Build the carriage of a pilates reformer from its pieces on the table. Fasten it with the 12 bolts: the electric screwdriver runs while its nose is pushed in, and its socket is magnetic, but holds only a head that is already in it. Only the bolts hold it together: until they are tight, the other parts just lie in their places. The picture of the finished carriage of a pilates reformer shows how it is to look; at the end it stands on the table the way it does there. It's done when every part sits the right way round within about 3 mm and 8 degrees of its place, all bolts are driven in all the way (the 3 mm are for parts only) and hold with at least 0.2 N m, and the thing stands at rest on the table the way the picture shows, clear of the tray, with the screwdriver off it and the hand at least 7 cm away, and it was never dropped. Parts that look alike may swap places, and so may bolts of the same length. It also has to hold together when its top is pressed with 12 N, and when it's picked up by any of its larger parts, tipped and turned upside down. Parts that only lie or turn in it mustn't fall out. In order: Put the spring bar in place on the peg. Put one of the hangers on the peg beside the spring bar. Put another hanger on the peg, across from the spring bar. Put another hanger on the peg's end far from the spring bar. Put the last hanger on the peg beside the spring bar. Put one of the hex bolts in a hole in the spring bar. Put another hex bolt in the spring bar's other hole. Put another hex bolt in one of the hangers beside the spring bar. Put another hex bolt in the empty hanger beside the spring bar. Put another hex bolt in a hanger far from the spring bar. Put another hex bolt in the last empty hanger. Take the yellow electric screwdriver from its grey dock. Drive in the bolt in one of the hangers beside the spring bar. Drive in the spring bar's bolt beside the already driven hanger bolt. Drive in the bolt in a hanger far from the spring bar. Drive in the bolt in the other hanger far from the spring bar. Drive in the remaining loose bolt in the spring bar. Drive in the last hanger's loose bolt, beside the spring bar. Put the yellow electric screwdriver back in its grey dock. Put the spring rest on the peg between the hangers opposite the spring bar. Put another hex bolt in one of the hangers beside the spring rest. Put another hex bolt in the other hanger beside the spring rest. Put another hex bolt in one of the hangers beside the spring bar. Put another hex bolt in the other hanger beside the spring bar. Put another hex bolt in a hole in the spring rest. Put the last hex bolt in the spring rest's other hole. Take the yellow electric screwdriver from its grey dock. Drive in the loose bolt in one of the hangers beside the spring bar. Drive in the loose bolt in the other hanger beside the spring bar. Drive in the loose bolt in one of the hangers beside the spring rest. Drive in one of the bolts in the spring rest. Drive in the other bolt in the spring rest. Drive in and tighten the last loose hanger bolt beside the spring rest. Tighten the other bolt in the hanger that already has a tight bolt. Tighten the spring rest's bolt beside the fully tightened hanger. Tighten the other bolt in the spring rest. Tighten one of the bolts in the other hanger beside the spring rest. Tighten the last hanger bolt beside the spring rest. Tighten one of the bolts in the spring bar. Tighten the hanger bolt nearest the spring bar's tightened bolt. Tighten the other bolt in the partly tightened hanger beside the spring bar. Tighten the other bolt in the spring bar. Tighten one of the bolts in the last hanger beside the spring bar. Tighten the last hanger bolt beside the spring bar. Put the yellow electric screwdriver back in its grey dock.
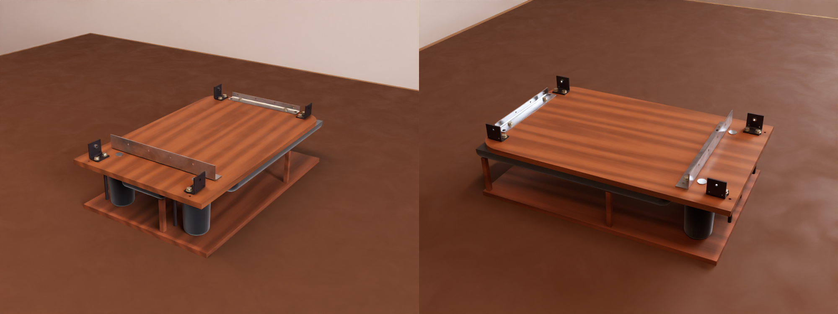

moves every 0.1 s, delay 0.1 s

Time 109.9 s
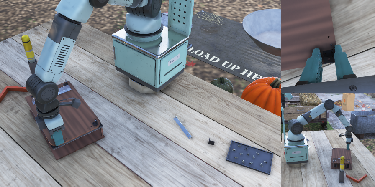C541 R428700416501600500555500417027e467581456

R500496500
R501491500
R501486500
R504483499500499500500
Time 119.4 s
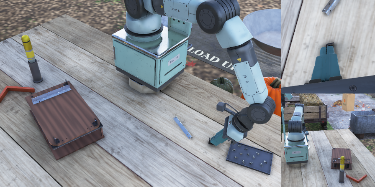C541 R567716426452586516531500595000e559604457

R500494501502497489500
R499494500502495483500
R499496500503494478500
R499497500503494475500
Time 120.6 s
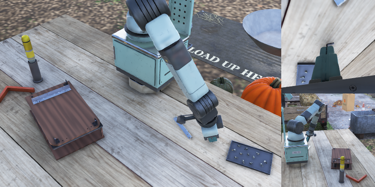C541 R566712427534592517496484599000e507591442

R498503500496494474500
R499503501496494475500
R498503500496495476500
R499503500496497481500
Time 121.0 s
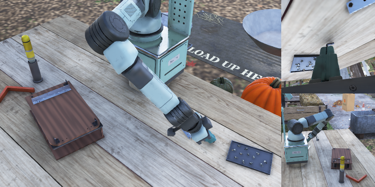C541 R566713427563575517483493598000e477610441

R499504500497498487500
R500503500498499493500
R500503500
R501502500
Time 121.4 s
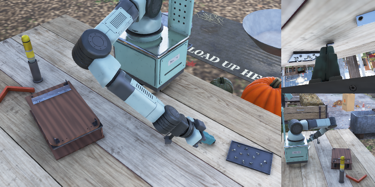C541 R565714426575565516480500598000e463627446

R500502500500500500516
hold
hold
hold
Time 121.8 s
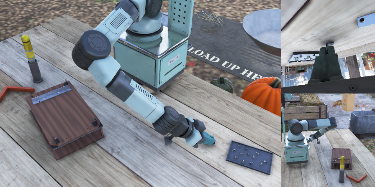C541 R565715426575565515480500598010e463628446

hold
R500498500
R499495500
R497491500500500503500
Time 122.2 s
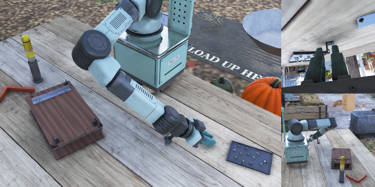C541 R565714426575565516480500598017e463628446

R496488499499500507500
R497490501497500514500
R498493503496500520540
R499496503495500524540
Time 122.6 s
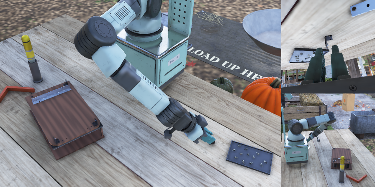C541 R564710427565575514480500598017e467616444

R499497502495500526540
R500496502495500527534
R501495502495499527500
R502494501494500527500
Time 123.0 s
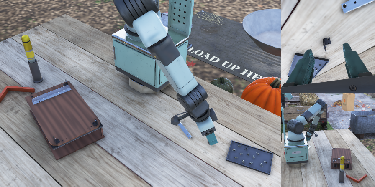C541 R564709428534594508480499598060e498589443

R503494500495500525500
R503495500496500520500
R501497500497500515500
Re526497512
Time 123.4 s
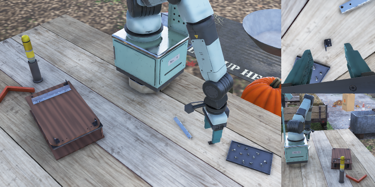C541 R564707428504600501480500598060e529578453

R500500500499500503500
R500500500500500501500
hold
hold
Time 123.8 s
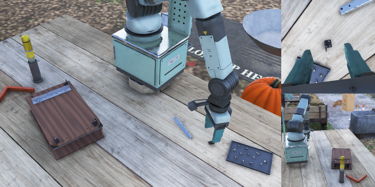C541 R565707428499600500480500598060e537577456

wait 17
R500500500500501500500
R500501500500506500500
R500501500500513500500
R500502500500523500500
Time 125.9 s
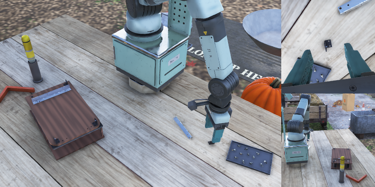C541 R565707428499600500486500599060e537577456

R501503500500530500500
R501504500500536500500
R501503500500538500470
R501503501500539500500
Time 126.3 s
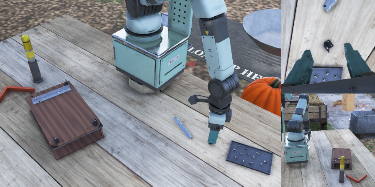C541 R565708428499600500529500596060e541577458

R500503501500539500500
R500503500500539500500
R501503500500539500500
R501504500500538500500
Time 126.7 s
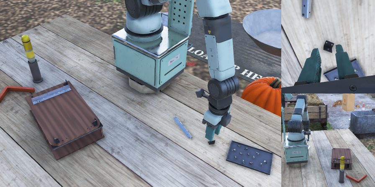C541 R565709428499600501575500566030e545578460

R501505500500535500500
R501508500500528500500
R500512500500520500500
R500514501500510500500
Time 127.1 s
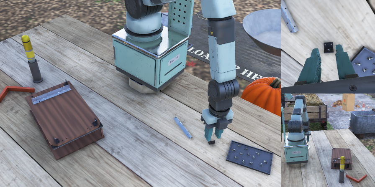C541 R565712428500600501597500526030e550580462

R500514500500504500500
R501513500
R500510499
R500506500
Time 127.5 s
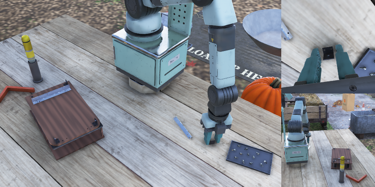C541 R566718428500600501598500520030e552584460

R500503500
hold
R500501500
hold
hold
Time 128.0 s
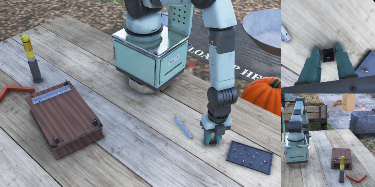C541 R566719428500600501598500520030e552586460

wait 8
R500500500500500500470
hold
hold
hold
hold
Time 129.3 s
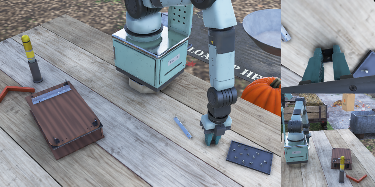C541 R566719428500600501598500520020e552586459

hold
R500499500
R499495499
R495491498500501500500
R486487494500503500500
R475486489500505500500
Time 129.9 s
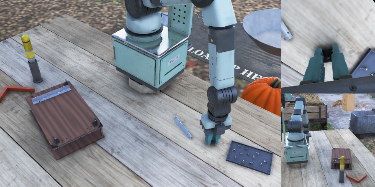C541 R565717427500600501598500520019e551584460

R463486485500507500500
R455487483500509500500
R449488484500510500500
R447488485500510500500
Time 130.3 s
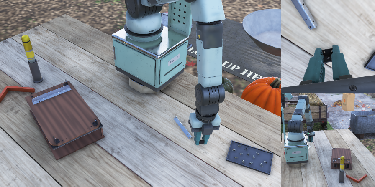C541 R551712422500600501599500510019e542579457

R448488489500509500500
R447487491500509501500
R449488493500509501500
R448489494500510500500
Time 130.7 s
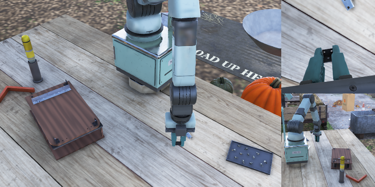C541 R530706417500600501600500497019e527575454

R448489496500509500500
R446488497500510500500
R448490501501509500500
R446491503501510500500
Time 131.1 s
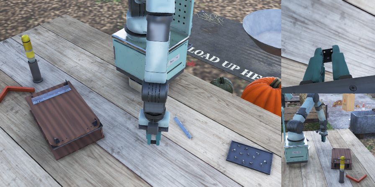C541 R509702415500600501599500483019e513571454

R447491506500509500500
R446490508500510500500
R446490510500509500500e472493507
R447491511500509501500
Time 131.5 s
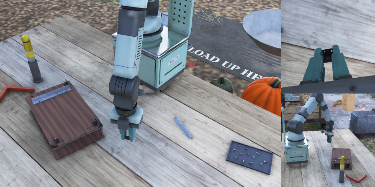C541 R487698417501600501595500470019e499568455

R446491513500509501500
R447492515500510500500
R446493517500510500500
R448495519500509500500
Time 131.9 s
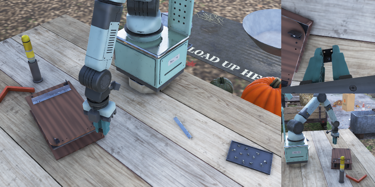C541 R465694422500600501591500458019e487566459

R448496520500509500500
R449497522500510500500
R453498523500510500500
R453498525500510501500
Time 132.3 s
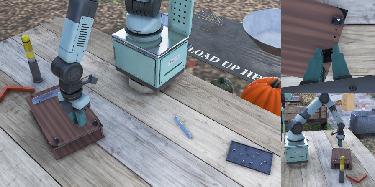C541 R444692430501600501584500446019e474566464

R454497526500509500500
R453496528501509500500
R454498531500509500500
R456500534500510500500
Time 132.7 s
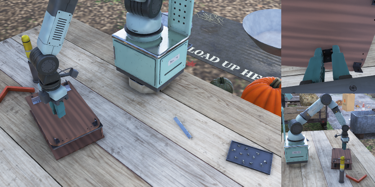C541 R424691441501600501576500435019e463567469

R457500535500510500500
R458500536501510500500
R461501537500509501500
R462503540500509501500
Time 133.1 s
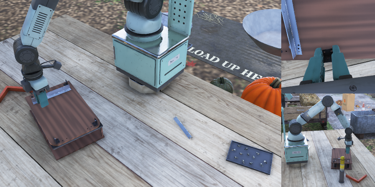C541 R407691455502600501566500425019e452568476

R467505538500508500500
R473507534500507500500
R482507523500505500500e488508507
R491507512500503500500
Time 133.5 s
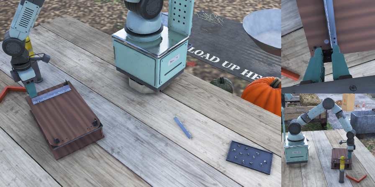C541 R393693470501600501557500418019e443571484

R497504504
hold
hold
hold
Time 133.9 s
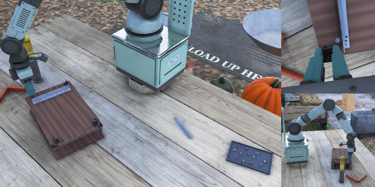C541 R390695473501600501555500416019e441573484

R500500500
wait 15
R500503500
R499509499
R499513498501500500500
R500513499
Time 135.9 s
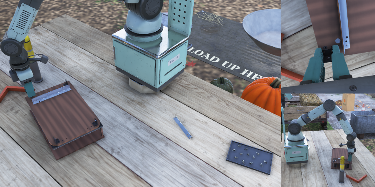C541 R390697473501600501555500416019e441574484

R500509500
R500506500
R500503500
R500502500
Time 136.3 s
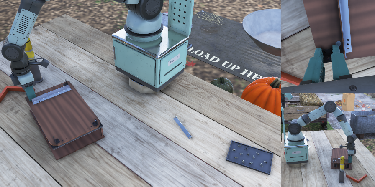C541 R390700473501600501555501416019e439577483

hold
R500501500
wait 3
Re496499506
hold
hold
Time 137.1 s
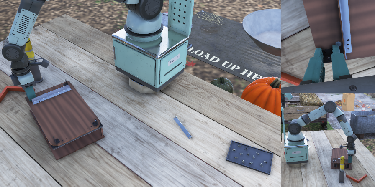C541 R390701473501600501555501416019e439577484

hold
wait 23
R500501500500500500515
R500501500500500500508
hold
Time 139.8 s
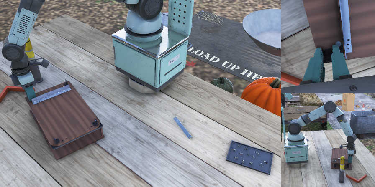C541 R390701473501600501555500416026e438577485

hold
hold
hold
R500499500
R501496500
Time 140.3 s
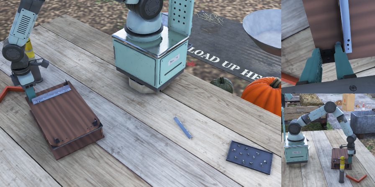C541 R390701473501600501555500416027e438577485

R501492500
R501486500
R503483498500498500500
R509483493500496500500
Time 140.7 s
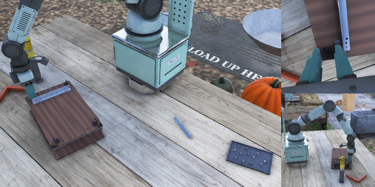C541 R391697473501600501555500417027e439575485

R519487486500493500500
R530491478500489500500
R539494473500486500540
R544495472500485500540
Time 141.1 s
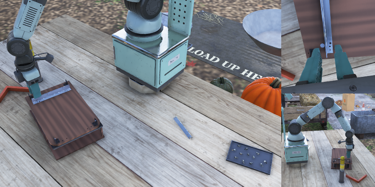C541 R400692466501600501565500424027e445569484

R546495474500484500540
R547496476500484499540
R549497477500484499540
R548498479500485500537
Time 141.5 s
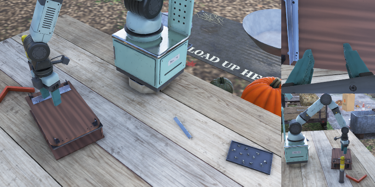C541 R419690456501600501580500440064e455563479

R550498479500484500500
R551498481500484500500
R553497482500484499500
R553496484500484499500
